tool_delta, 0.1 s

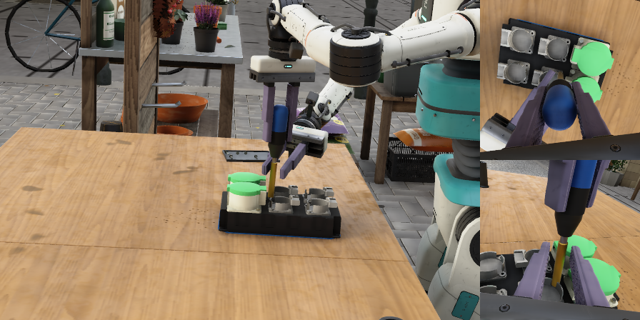R 104 488 1648, -39 27 -88, -92 -6 39, 30. L 103 409 1639, -1 100 1, -93 -1 -36, 36. Base. Camera 1363, 2 27 96, 100 -6 0

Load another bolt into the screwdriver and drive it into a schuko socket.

R499501508500500500500 L500500501500500500490 B500500500
